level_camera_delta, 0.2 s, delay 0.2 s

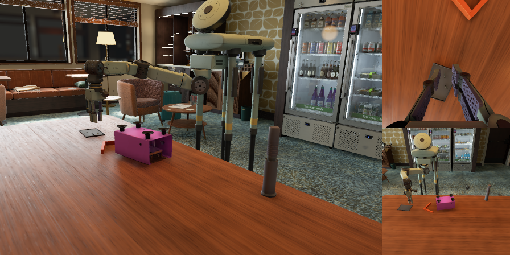R -461 320 1459, -1 100 1, -59 0 -81, 26. Base. Camera 419, 1 24 97, 100 -2 0

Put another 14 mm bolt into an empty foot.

R459540534500499500500 B500500500
